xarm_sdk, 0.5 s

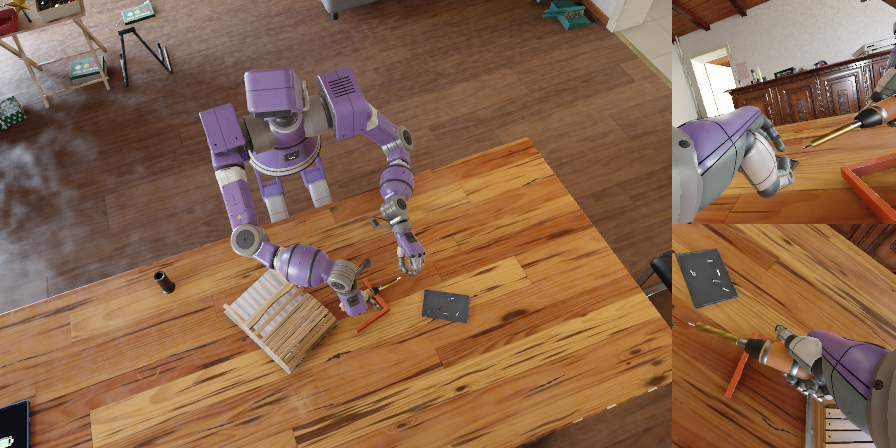R 540 33 844, -54 7 -84, 84 8 -54, 0, tips 63 97 79, 21 35 82, 6 27 63, -11 28 57. L 531 220 845, 59 -27 -76, -80 -31 -52, 2, tips 18 -34 107, 18 -60 108, 7 -43 74, -10 -40 66. Base. Camera 1222 -160 2397, -52 12 -84, 34 94 -7
right.set_servo_cartesian([540.3, 32.9, 844.4, -147.2, -5.9, 91.8])
right.set_gripper_position(0)
right.move_thumb(63.2, 97.0, 78.7)
right.move_index(21.0, 34.9, 81.6)
right.move_middle(5.5, 27.5, 63.2)
right.move_ring(-11.4, 27.8, 56.6)
left.set_servo_cartesian([531.4, 219.6, 844.9, -145.7, -23.4, -84.0])
left.set_gripper_position(19)
left.move_thumb(17.9, -34.4, 106.8)
left.move_index(18.3, -59.9, 108.0)
left.move_middle(6.7, -43.2, 73.9)
left.move_ring(-9.9, -39.9, 65.9)
base.move(0.0, 0.0, 0.0)

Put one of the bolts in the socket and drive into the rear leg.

right.set_servo_cartesian([542.5, 28.0, 852.3, -150.2, -3.8, 95.3])
right.move_thumb(64.4, 95.5, 79.9)
right.move_index(21.0, 35.3, 74.2)
right.move_middle(5.7, 30.2, 59.1)
right.move_ring(-11.9, 30.8, 52.3)
left.set_servo_cartesian([529.0, 229.2, 842.1, -145.8, -23.2, -84.2])
left.set_gripper_position(18)
left.move_thumb(18.0, -34.9, 106.5)
left.move_index(18.3, -59.2, 108.0)
left.move_middle(6.7, -43.3, 74.1)
left.move_ring(-9.9, -39.9, 65.7)
